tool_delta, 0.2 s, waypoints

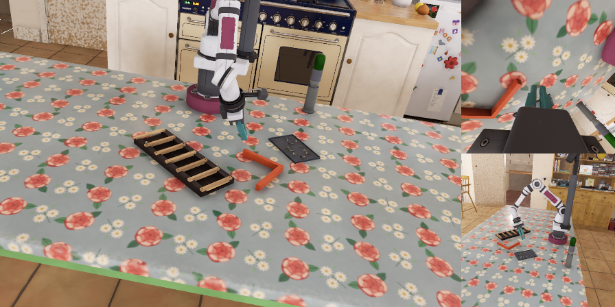R 110 591 1102, 32 86 40, -6 -41 91, 6. Camera 644, 6 51 86, 99 -12 0

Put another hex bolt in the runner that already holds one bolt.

R539491479504518524499
